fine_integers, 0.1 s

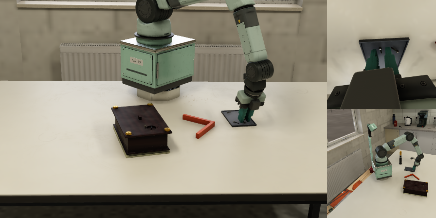R 454 -10 24, -30 17 -94, -48 -88 0, 17. Camera 1315 -1418 710, -62 69 -38, 74 68 2
45356,-981,2423,-29183,7374,5096,1717

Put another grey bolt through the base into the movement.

45321,-969,1910,-29179,7373,5089,1717
